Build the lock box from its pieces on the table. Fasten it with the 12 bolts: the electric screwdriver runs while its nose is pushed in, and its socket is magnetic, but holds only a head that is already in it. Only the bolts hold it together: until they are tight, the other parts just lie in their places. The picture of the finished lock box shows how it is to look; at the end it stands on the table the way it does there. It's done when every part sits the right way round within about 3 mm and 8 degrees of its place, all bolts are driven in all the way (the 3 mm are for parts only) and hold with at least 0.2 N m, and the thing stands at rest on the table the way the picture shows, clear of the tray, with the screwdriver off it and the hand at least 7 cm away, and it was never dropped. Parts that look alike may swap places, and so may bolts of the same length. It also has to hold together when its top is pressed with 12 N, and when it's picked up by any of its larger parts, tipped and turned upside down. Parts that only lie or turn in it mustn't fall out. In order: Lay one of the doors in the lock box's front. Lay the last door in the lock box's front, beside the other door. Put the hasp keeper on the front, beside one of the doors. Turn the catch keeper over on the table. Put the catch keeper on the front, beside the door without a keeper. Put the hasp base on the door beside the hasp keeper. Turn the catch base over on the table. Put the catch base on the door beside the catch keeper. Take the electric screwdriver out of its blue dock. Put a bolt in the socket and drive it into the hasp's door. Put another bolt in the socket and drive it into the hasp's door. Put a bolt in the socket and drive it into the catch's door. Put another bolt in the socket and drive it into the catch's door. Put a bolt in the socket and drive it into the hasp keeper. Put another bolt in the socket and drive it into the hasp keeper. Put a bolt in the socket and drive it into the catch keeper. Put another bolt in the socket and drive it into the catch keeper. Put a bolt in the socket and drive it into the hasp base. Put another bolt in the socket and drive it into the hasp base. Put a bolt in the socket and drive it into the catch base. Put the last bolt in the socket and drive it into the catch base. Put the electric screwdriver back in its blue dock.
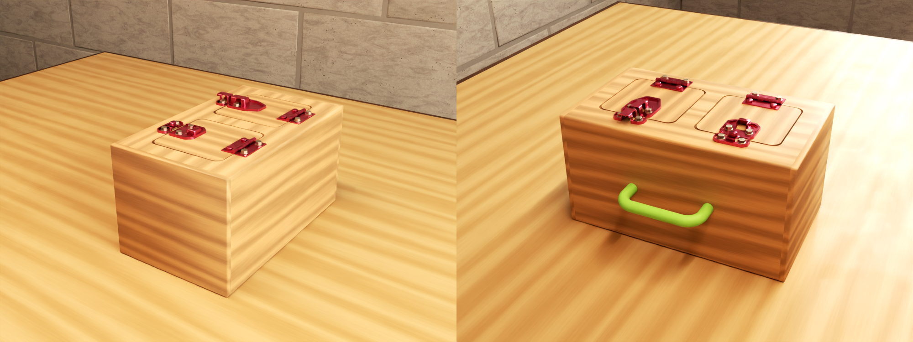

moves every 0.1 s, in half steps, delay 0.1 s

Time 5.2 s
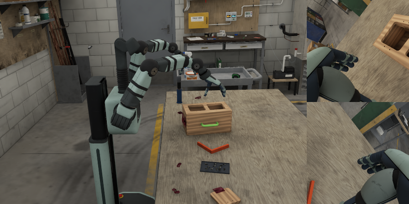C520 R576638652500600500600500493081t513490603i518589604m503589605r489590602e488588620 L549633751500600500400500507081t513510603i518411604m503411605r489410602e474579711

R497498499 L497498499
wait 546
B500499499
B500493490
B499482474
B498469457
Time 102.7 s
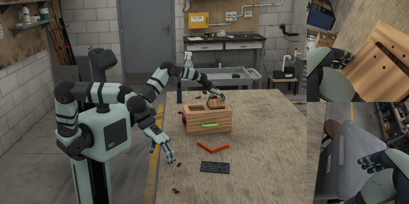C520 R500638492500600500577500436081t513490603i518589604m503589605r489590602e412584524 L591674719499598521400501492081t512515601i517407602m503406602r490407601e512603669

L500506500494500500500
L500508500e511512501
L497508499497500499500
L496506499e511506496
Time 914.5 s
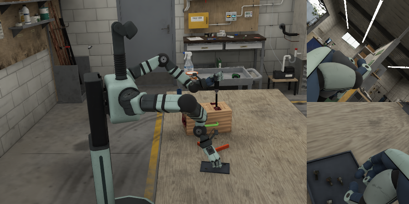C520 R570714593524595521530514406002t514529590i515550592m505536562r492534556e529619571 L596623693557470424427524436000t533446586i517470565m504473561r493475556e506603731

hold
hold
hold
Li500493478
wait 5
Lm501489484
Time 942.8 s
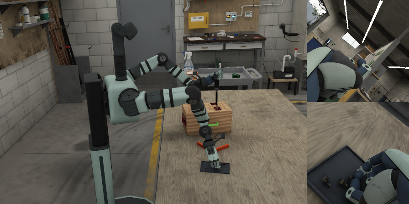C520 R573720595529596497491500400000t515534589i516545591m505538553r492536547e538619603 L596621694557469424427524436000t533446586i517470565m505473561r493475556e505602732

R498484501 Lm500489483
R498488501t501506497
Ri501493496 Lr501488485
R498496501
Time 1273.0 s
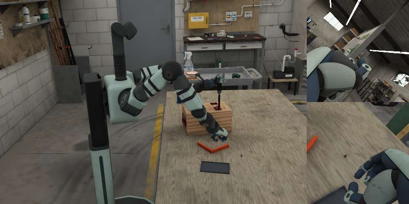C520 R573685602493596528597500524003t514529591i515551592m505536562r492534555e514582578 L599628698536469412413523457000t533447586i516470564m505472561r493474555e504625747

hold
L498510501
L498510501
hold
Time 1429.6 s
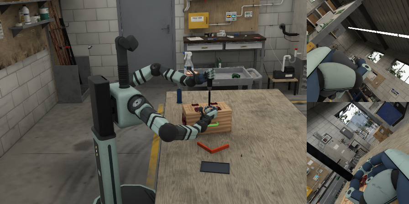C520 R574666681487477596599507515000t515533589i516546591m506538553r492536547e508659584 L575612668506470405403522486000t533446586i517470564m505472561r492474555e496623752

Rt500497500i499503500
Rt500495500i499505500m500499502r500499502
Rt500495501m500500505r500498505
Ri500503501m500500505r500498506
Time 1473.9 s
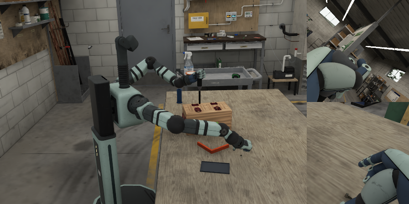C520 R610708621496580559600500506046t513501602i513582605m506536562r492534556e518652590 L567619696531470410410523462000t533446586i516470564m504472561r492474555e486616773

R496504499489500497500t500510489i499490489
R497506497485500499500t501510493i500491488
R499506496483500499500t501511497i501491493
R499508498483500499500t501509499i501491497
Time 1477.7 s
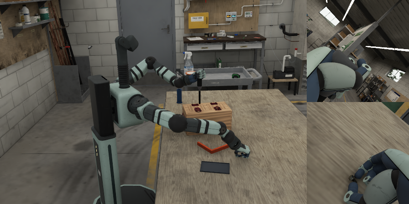C520 R610721621499596529600500503003t514528590i515551592m505537562r492534555e520651591 L567619696531470410410523462000t533446586i516470564m505472561r492474555e486616773

hold
L498498501
hold
hold
Lm500490485
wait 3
Ri500499500
Rt500501500
R496502501t501504498i501496498m500500499r500500499
Rt501507497i501493497m500500497r500500497 Li501494479
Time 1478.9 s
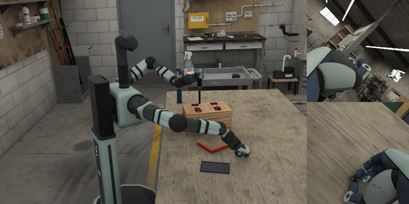C520 R610721621499596529600500503003t514529590i515550591m505537562r492534555e521651592 L567619696531470410410523462000t533446586i516470564m504472561r492474555e486616773

Rt501507497
Rm500500497
Rt500504499i500496499m500500497r500500498
Ri501496498r500500498
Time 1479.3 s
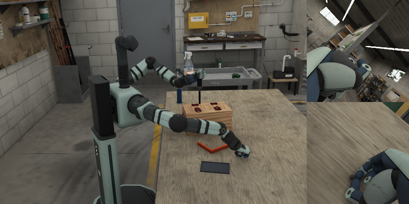C520 R610721622499596529600500503000t515533588i516546590m505537559r492534552e521651592 L567619696531470410410523462000t533446586i517470564m504472561r492474555e486616773

Rt501505499i501495498m500500497r500500498
Rr500500498
Rm500500498r500500498
Rt500505498i501494497m500500498r500501498 Lm501490484
Rr500501498
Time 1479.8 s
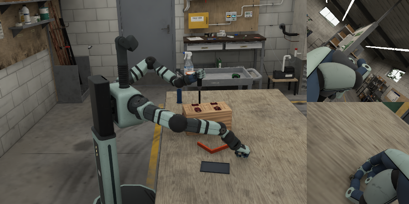C520 R610721621499596529600500503000t515534589i516546590m505537555r492534550e520651592 L567619696531470410410523462000t533446586i517470564m504472561r492474555e486616773

Rm500501498
Rr500501499
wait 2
Rr500501499
R497498499
R497492499
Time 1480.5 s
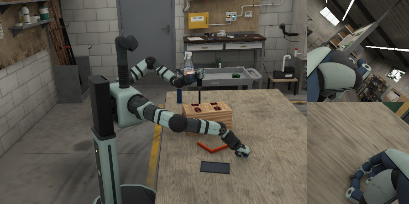C520 R610721621499596529600500503000t515534589i516546590m505538553r492536547e520651591 L567619696531470410410523462000t533446586i517470564m505472561r492474555e486616773

R498488501
R499482503
R497482503
R496484501
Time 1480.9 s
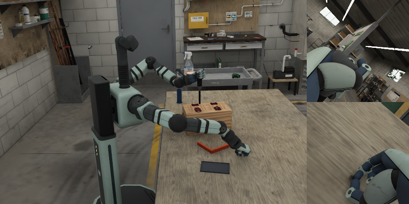C520 R610719621499596529600500503000t515534589i516545591m505538553r492536547e520651591 L567619696531470410410523462000t533446586i517470564m505472561r492474555e486616773

R498488501 Lm500490484
Li500493479
hold
hold
hold
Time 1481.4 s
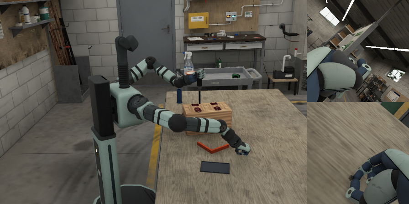C520 R610718621499596529600500503000t515534589i516545591m505538553r492536547e520651591 L567619696531470410410523462000t533446586i516470564m504472561r492474555e486616773

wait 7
Rt501505498
hold
hold
hold
hold
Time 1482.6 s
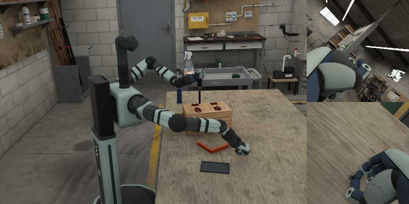C520 R610718621499596529600500503000t515534589i516545591m505538553r492536547e520651591 L567619696531470410410523462000t533446586i517470564m505472561r492474555e486616773

hold
hold
hold
Li501494479
hold
hold
hold
Lm501490485
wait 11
Lr501489486
hold
Lm500490484
hold
hold
hold
Li500493479
hold
hold
hold
hold
hold
hold
hold
hold
hold
Lm501490484
hold
hold
hold
hold
hold
R496496501 L496496501
R496492501 L496492501
R493486504504498501500 L497484497
R487478513511494501500 L498478488500502500500i501494479
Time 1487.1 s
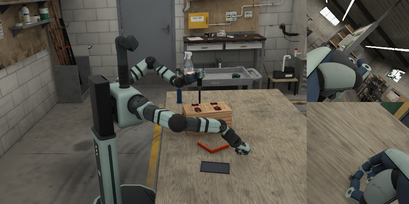C520 R610717621499596529600500504000t515534589i516545591m505538553r492536547e520651591 L567618696531470410410523462000t533446586i516470564m505472561r492474555e486616773

R479470524520488502500 L498474475500504500500
R470462537528482503500 L501470460502506499500
R464454550537476504500 L502466444503510501500
R458448556543472509500 L502468432501512502500
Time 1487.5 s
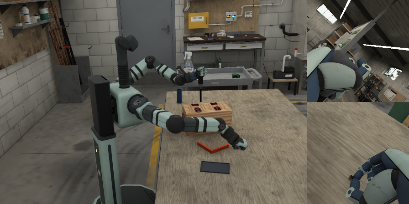C520 R604709630492587548599500516000t515534589i516545591m505538553r492536547e516652589 L568612687526470408408523467000t533446586i517470564m505472561r492474555e487614768

R457446561546468512500 L503468427500512500500
R458446563547468514500 L504468425500514500500
R460448564546470516500 L509464434500514500500
R461446566545470521500 L512458447502514499500
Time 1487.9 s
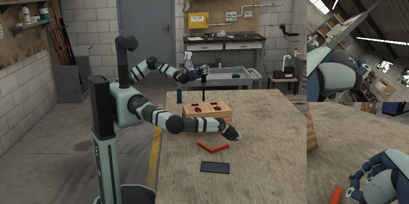C520 R595697644471565570592500538000t515534589i516545591m505538553r492536547e517651589 L570605671516469406405522476000t533446586i517470564m505472561r492474555e490614757

R461446566544468523500 L514452468502512499500
R459446566542468524500 L516452486500510500500
R458448565541470526500 L515458501501508502500
R456448565539470529500 L511468507503506501500
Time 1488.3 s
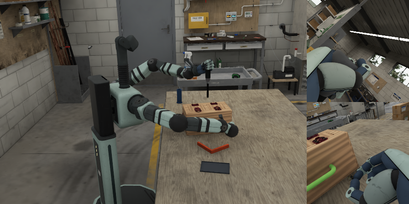C520 R587685658446535576581500558000t515534589i516545591m505538553r492536547e522652593 L573596667509469405404522484000t533446586i517470564m505472561r492474555e492615752

R455446568538468532500 L504476507502504499500
R455448568537468534500
R458452563532472533500
R462458557527476531500
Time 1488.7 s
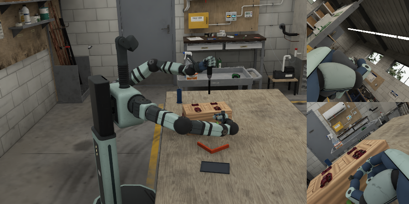C520 R579675670426505567567501574000t515534589i516545591m505538553r492536547e526657597 L575594667507470405404522486000t533446586i517470564m505472561r492474555e492616751

R468464549522480527500
R478476535515486520500
R486484522508492512500t501506497i501494496
R493490511504496505500 Li500493479m500490485
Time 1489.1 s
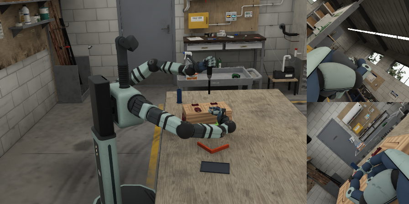C520 R573668679419482556557501582000t515534589i516545591m505538553r492536547e530666602 L575594667507470405404522486000t533446586i517470564m505472561r492474555e492616751

hold
R496498501i501494497
hold
Lr500489487
hold
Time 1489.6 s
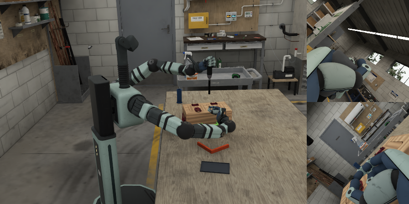C520 R573668679419481555556500583000t515534589i516545591m505538553r492536547e530666602 L575594667507470405404522486000t533446586i517470564m505472561r492474555e492616751

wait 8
Lr501489487
hold
Lm501490484
hold
hold
Li501494479
hold
hold
hold
hold
hold
hold
L496500501
R496498501501496502500 L494508502500502500500
R496498501501494504500 L494518500500504500500
R497500503502490506500 L496532499502508499500
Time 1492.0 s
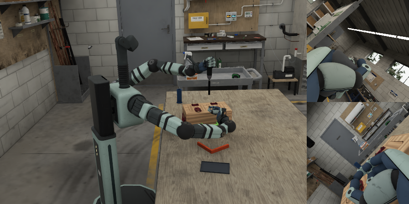C520 R573668679418479553554501584000t515534589i516545591m505538553r492536547e530667603 L574596667506469405403522487000t533446586i517470564m505472561r492474555e493617751

R497498503503490503500 L492546496502510499500
R496498501501490504500 L492552496500510500500
R496496501501492504500 L491552497500508500500
L491540499501506497500m500490484
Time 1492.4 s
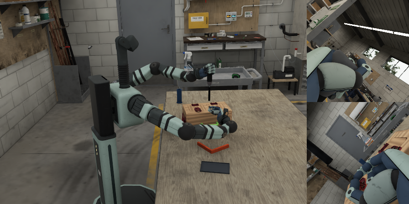C520 R573668679415477548549501587000t515534589i516545591m505538553r492536547e532669605 L574605666500470405403522493000t533446586i517470564m505472561r492474555e495621752

L494528500502504499500
L494514502
L494506502
L497500503
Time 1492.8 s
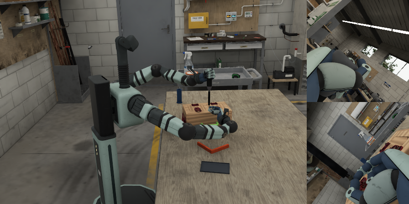C520 R573668679415476547548501588000t515534589i516545591m505538553r492536547e532670606 L573611666498470405403522495000t533446586i517470564m504472561r492474555e496625752

hold
hold
hold
hold
Li500493479
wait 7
R496498501502500499500
R494496502510500505500
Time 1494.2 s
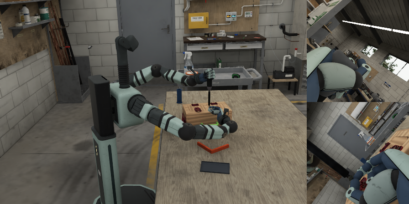C520 R573668679415476547548501588000t515534589i516545591m505538553r492536547e532670606 L573611667498470405403522495000t533446586i516470564m504472561r492474555e497625752

R494494502518500511500
R496494501523500513500
R497494499522500514500
R497496499514500510500
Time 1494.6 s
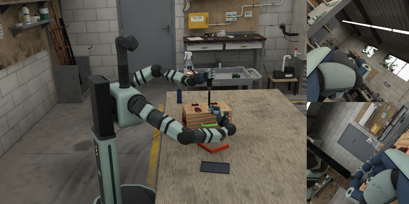C520 R572667679417463543548493587000t515534589i516545591m505538553r492536547e531677608 L573611667498470405403522495000t533446586i516470564m504472561r492474555e497625752

R496494499
hold
R496494501 Lm501490485
hold
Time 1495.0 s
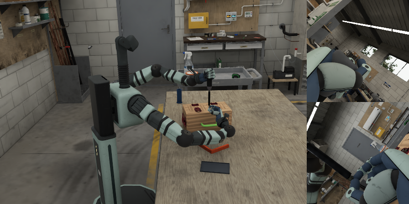C520 R572666679419459541549491587000t515534589i516545591m505538553r492536547e530681609 L573611666498470405403522495000t533446586i516470564m504472561r492474555e497625752

R495494504
hold
R495496504 Li501494479
R495498504497500499500
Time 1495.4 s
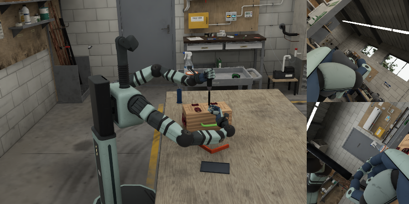C520 R572666679419459541549491587000t515534589i516545591m505538553r492536547e530681609 L573611666498470405403522495000t533446586i516470564m505472561r492474555e497625752

R495498504497500497500
R495496504492500494500
R494496502487500494500
R496496499485500492500
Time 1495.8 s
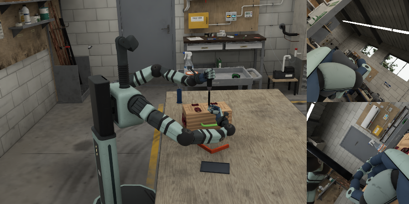C520 R572666680417464543548494587000t515534589i516545591m505538553r492536547e530678608 L573611667498470405403522495000t533446586i517470564m505472561r492474555e497625752

R497496499485500492500 L494496502499500498500
R499496498484500491500
R499496496484500491500 L496496501
R499496496490500495500
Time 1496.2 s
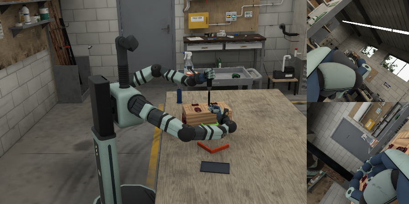C520 R572666679416474547548501588000t515534590i516545591m505538553r492536547e532670606 L573611667498470405403522495000t533446586i517470564m505472561r492474555e497625752

Lm500490484
hold
hold
hold
hold
hold
Lr501490486
hold
Li500493479
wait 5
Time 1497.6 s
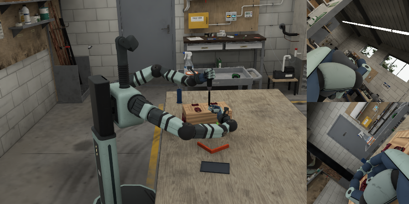C520 R572666679415475547548502588000t515534590i516545591m505538553r492536547e532669605 L573611667498469405403522495000t533446586i516470564m505472561r492474555e497626752

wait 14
Lm501490484
hold
hold
Li501494479
hold
hold
hold
hold
hold
hold
hold
hold
hold
hold
hold
hold
Lr500489487
hold
hold
hold
Li500493479
hold
hold
Lm500490484
hold
hold
hold
hold
hold
hold
hold
hold
Rt500506497
hold
Lr501489487
hold
hold
hold
hold
hold
hold
hold
Li501494479
hold
hold
hold
hold
hold
hold
hold
hold
hold
hold
Lm501490485
hold
hold
hold
hold
hold
hold
Rt501504498i501496498
Rt500501500i500499500 Li500493479
Rt500499500i500501500
R496498501
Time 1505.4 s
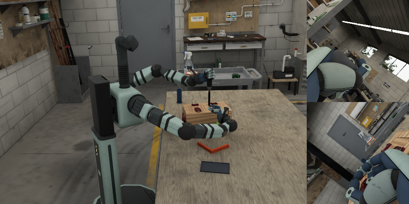C520 R572666679415475547548502588000t515533590i516546591m505538553r492536547e532669605 L573611667498470405403522495000t533446586i516470564m505472561r492474555e497626752

Rt500498500i500502500
Rt500498500
Rt500496500i499504500
Rt500495500i499505500m500499504r500499503
Ri499505500m500500505r500499504
Rt500497500m500500505r500499504
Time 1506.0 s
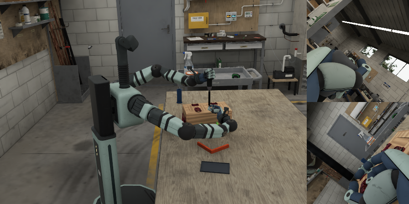C520 R572666679415475547548502588004t515528590i515551591m505537556r492535549e532669605 L573611667498470405403523495000t533446586i516470564m505472561r492474555e497626752

Rt500498501m500500505r500499505 Lm500490484
Rm500500502r500499504
Rm500500502r500499504
Rm500500502
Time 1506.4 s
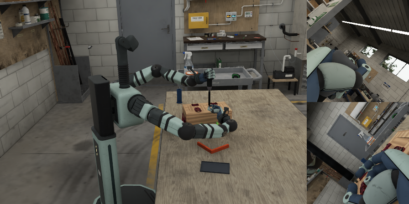C520 R572666679415475547548502588007t515526591i515553591m505537560r492534555e532669605 L573611667498470405403523495000t533446586i516470564m504472561r492474555e497626752

hold
R500500500 L496494501
R503502497m500500501 L496492501
R510506492499500498500m500500501 L493488504
R519508487497502497500t500502500i500498500 L491488511502496499500
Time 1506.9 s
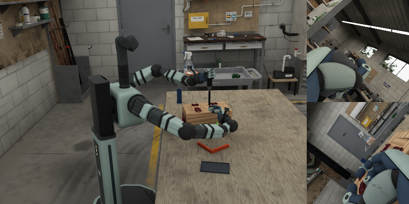C520 R573666678415475547548502588006t515526591i515553591m505537561r492534555e532670606 L573611667498470405403523495000t533446586i516470564m504472561r492474555e497625752

R530506477495508491500t500502499 L487492523502492499500
R542502467490514482500t501504498i501496498m500500499r500500499 L480500536500488500500
R554500454483522474500t500507497i501494497m500500497r500500497 L472512549500482500500
R559498444478528467500i501494497 L469520559502478499500
